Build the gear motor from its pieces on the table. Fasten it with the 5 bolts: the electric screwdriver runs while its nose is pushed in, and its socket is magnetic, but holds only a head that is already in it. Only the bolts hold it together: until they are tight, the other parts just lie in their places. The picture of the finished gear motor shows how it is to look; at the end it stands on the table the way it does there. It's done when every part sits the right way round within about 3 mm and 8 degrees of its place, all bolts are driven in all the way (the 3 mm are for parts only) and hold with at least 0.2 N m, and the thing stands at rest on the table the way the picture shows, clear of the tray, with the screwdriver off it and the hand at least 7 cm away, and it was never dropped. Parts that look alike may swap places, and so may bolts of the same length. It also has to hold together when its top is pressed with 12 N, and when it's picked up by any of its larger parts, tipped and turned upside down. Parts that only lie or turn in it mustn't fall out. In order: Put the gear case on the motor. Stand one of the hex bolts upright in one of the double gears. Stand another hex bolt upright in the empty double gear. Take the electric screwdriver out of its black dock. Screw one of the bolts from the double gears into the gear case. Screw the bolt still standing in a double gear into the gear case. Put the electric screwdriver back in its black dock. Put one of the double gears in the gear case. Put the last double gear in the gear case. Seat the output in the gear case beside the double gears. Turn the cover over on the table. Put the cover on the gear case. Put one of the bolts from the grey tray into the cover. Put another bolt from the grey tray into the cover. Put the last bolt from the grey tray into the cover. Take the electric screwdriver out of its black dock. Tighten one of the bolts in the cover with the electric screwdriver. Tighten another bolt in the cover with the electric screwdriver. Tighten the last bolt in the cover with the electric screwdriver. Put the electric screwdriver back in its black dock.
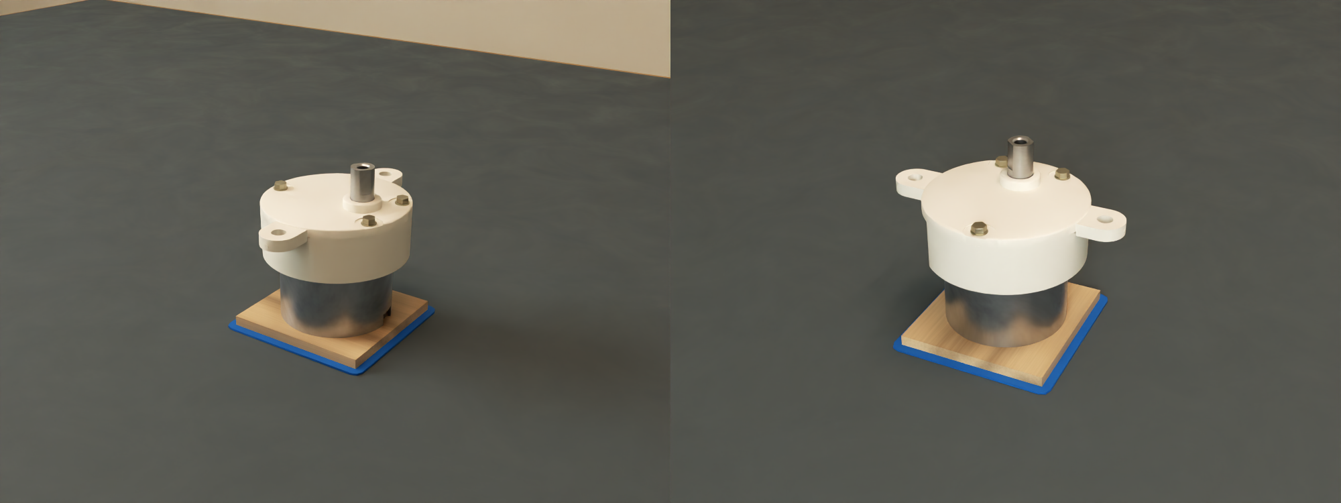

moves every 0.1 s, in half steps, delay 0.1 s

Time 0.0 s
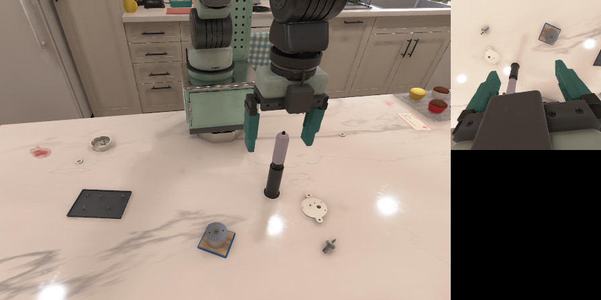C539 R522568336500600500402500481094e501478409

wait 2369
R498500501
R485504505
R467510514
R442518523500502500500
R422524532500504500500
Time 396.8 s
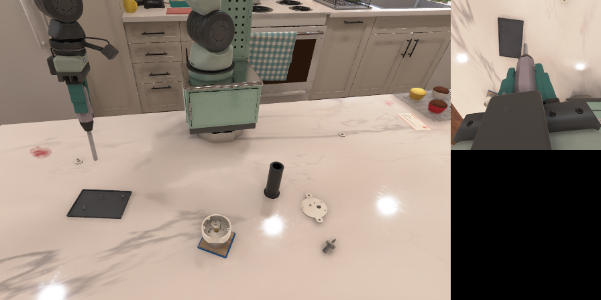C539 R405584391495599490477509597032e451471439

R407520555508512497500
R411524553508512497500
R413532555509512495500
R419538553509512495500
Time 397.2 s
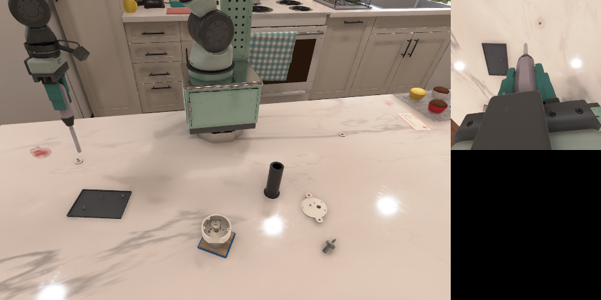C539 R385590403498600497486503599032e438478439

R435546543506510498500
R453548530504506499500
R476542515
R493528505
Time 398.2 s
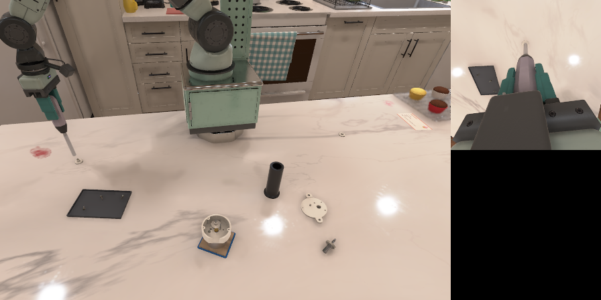C539 R375602410499600500491500600032e427487437

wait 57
Re496502506
R506506498
R508512499
R506512500
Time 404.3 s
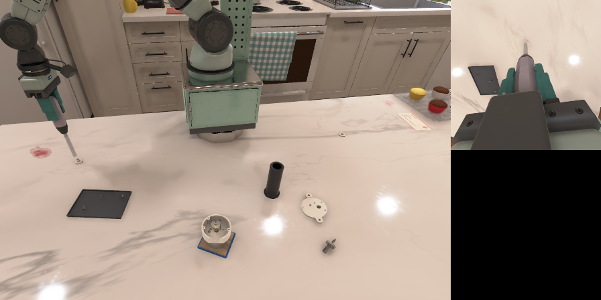C539 R376603410499600500491500600032e427487437

R503506501
R502504499
R500502500
R500502500
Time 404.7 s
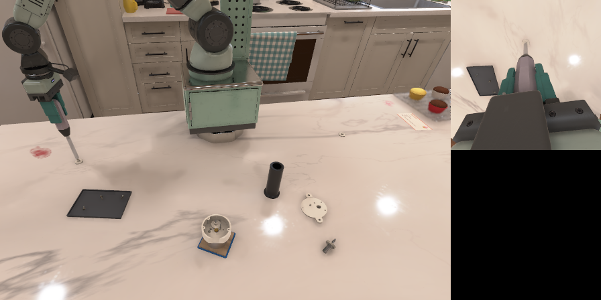C539 R376605410499600500491500600032e426487437

R500502500
R500504500
hold
R500502500
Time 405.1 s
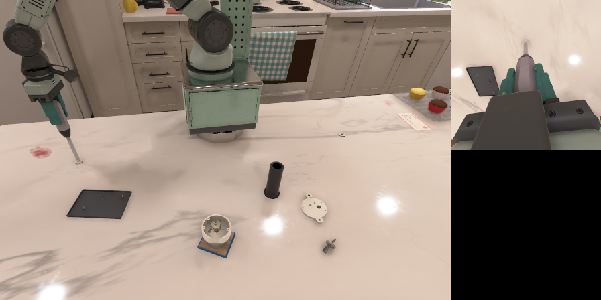C539 R376606410499600500491500600032e426488437

R500504500
hold
hold
hold
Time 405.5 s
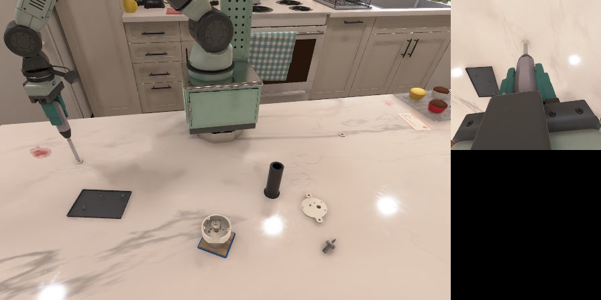C539 R376606410499600500491500600032e426488437

hold
hold
hold
hold
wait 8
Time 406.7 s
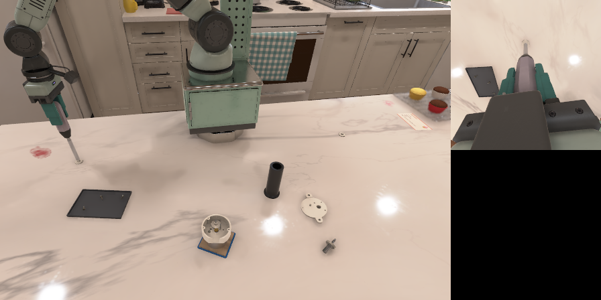C539 R376606410499600500491500600032e426488437

hold
hold
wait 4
R500494500
R500482500
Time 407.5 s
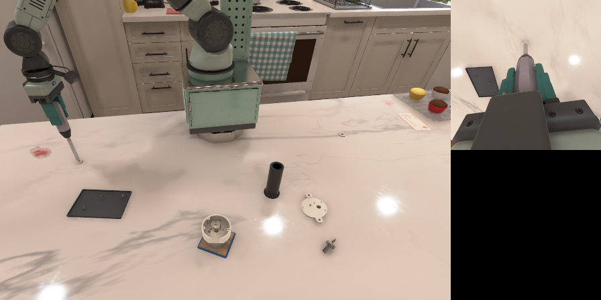C539 R376606410499600500491500600032e426488437

R503470497
R512458487
R529454475
R552452456
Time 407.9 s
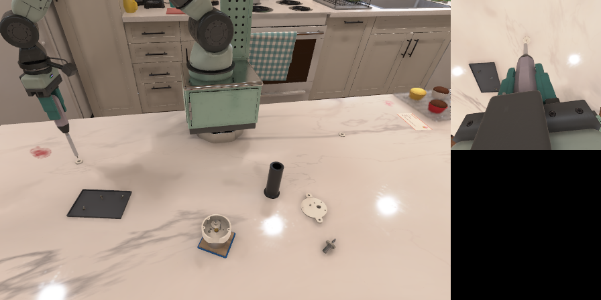C539 R378599408499600500491500600032e429485437

R570456441
R579460431
R583468434
R585472435
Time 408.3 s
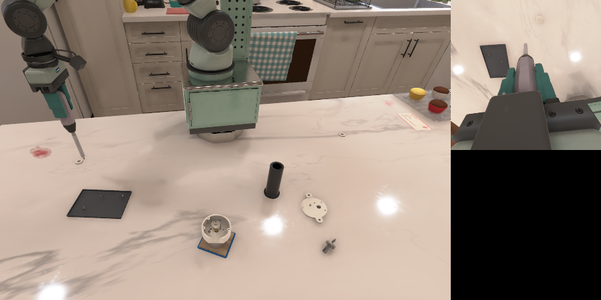C539 R396590393499600500491500600032e443477432

R586478437
R590482436e539486484
R590482438
R593484439
